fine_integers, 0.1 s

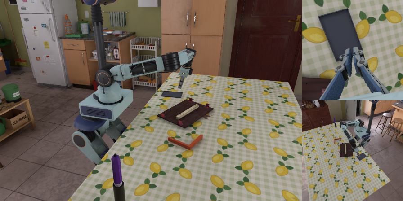R 338 471 81, -26 29 -92, 2 96 29, 6. Base. Camera 677 -1083 726, -31 85 -43, 94 33 -3
33812,47097,8064,315,-28470,-4296,559,0,0,0

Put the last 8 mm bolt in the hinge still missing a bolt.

34219,45840,8748,2390,-30861,-4487,0,5,9,0
